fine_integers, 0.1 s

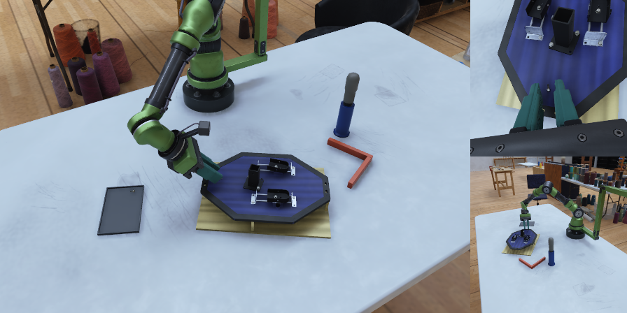R 391 -180 77, 17 61 -77, 96 -26 0, 20. Camera 1015 -469 768, -64 36 -68, 49 87 -1
39057,-18018,7658,-20894,-15927,-7457,2017

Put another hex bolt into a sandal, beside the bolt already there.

38930,-18065,7566,-18629,-13936,-10398,2017
